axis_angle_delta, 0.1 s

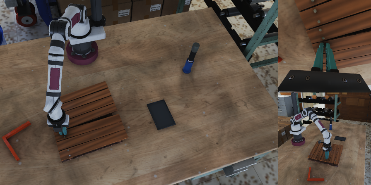R 460 -189 49, 0 0 -100, 28 96 0, 7. Camera 1003 -117 1210, -47 24 -85, 32 94 8

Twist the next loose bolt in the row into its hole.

position: 0.0 0.0 0.0; rotation: 0.03 -0.01 -1.00 6.8; gripper: 0.0
